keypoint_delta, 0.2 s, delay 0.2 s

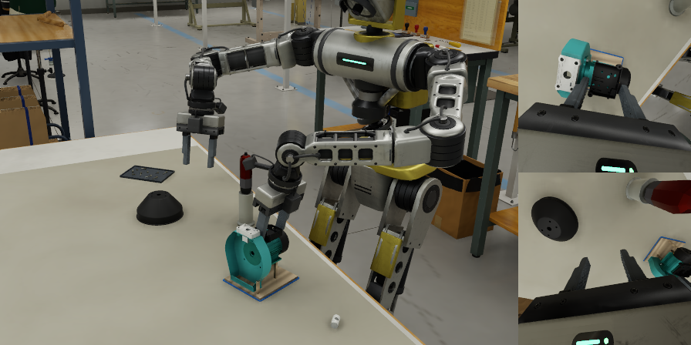R -150 534 1376, -7 98 -20, 95 1 -30, 56. L 29 596 1130, -19 96 19, 69 -1 73, 56. Base. Camera 724, 0 38 93, 100 -1 0

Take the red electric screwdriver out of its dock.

R500500500 L504472495 B500500500
